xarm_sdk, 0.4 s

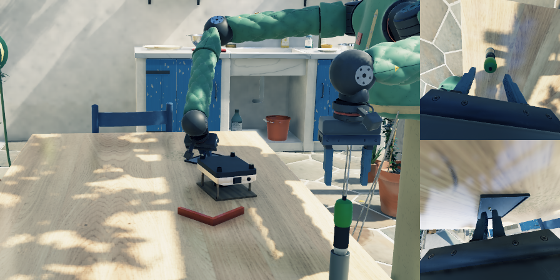R 680 -85 32, -29 -64 -71, 91 -41 0, 11. L 534 905 247, -1 0 -100, 99 -10 -1, 60. Camera 951 1983 593, -13 -96 -24, -99 13 2
right.set_servo_cartesian([679.7, -85.1, 31.6, 179.7, 45.0, 65.5])
right.set_gripper_position(82)
left.set_servo_cartesian([533.7, 905.1, 247.4, -179.6, -0.2, 84.0])
left.set_gripper_position(460)

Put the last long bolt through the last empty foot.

right.set_servo_cartesian([675.5, -95.3, 20.5, 179.8, 44.9, 65.5])
left.set_servo_cartesian([533.6, 905.2, 247.4, -179.7, -0.3, 84.0])
